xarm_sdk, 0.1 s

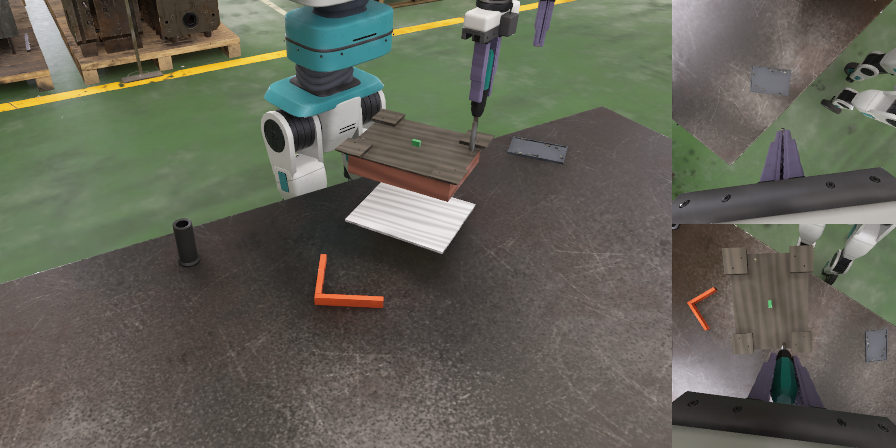R 584 -102 319, 0 0 -100, -16 99 0, 27. L 400 390 262, -1 1 -100, -76 -65 0, 2. Base. Camera 1230 -1032 802, -61 52 -59, 65 76 0
right.set_servo_cartesian([584.0, -101.8, 319.3, 180.0, 0.2, -170.8])
right.set_gripper_position(178)
left.set_servo_cartesian([399.7, 390.2, 261.6, -179.9, 0.7, -49.6])
left.set_gripper_position(11)
base.move(0.0, 0.0, 0.0)

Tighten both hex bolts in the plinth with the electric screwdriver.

right.set_servo_cartesian([584.6, -101.0, 318.3, 180.0, 0.2, -179.3])
right.set_gripper_position(113)
left.set_servo_cartesian([399.8, 390.3, 261.5, -179.9, 0.7, -49.6])
left.set_gripper_position(1)
base.move(0.0, -0.1, 0.0)
